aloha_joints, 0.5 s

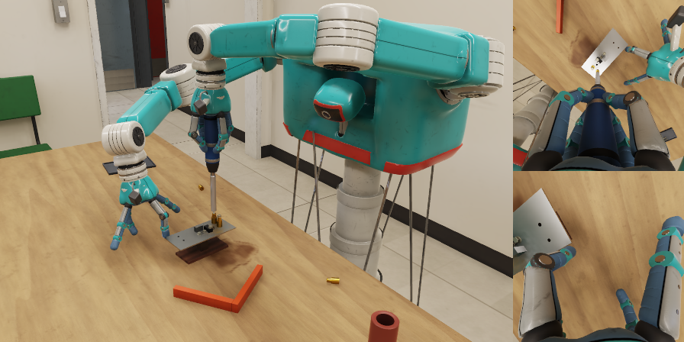R joints 70 28 -68 56 88 -76 108, 556 -127 798, -8 21 -97, 34 -91 -23, 85, tips 0 -49 123, 96 0 109, 0 49 124, -96 0 109. L joints 106 16 -83 77 -75 82 81, 426 -63 989, 1 -1 -100, 100 0 1, 20, tips 0 15 122, 17 0 121, 0 -18 121, -16 0 122. Torso joints 423. Base. Camera 912 726 1315, -56 -73 -38, -79 61 1
[1.852, 0.285, -1.445, 1.343, -1.313, 1.438, 1.406, 0.16, 0.000, 0.015, 0.122, 0.017, 0.000, 0.121, 0.000, -0.018, 0.121, -0.016, 0.000, 0.122, 1.225, 0.485, -1.194, 0.984, 1.543, -1.330, 1.881, 0.67, 0.000, -0.049, 0.123, 0.096, 0.000, 0.109, 0.000, 0.049, 0.124, -0.096, 0.000, 0.109, 0.423, 0.000, 0.000, 0.000]

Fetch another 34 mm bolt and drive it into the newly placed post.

[1.843, 0.280, -1.452, 1.344, -1.320, 1.429, 1.407, 0.04, 0.000, -0.013, 0.100, -0.021, 0.004, 0.089, 0.001, 0.018, 0.091, 0.022, 0.004, 0.089, 1.225, 0.484, -1.193, 0.979, 1.544, -1.330, 1.878, 0.68, 0.000, -0.049, 0.123, 0.096, 0.000, 0.109, 0.000, 0.049, 0.124, -0.096, 0.000, 0.108, 0.422, 0.000, 0.000, 0.000]
